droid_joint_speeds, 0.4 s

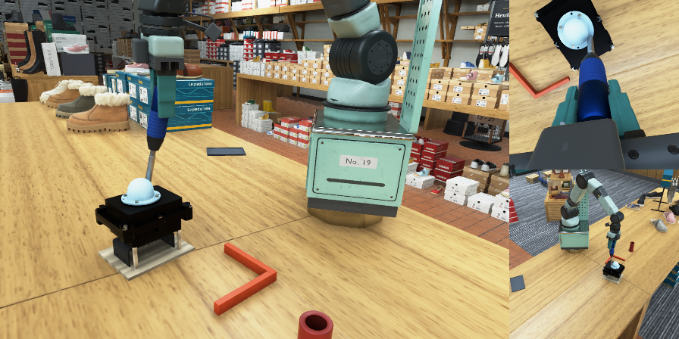R joints -36 28 9 103 -13 51 13, 360 275 284, 6 -9 -99, 63 -77 11, 34. Camera 81 870 389, 17 -93 -32, -98 -19 4

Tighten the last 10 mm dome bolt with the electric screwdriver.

[0.00, 0.01, 0.00, 0.00, 0.00, -0.01, 0.00, 0.75]
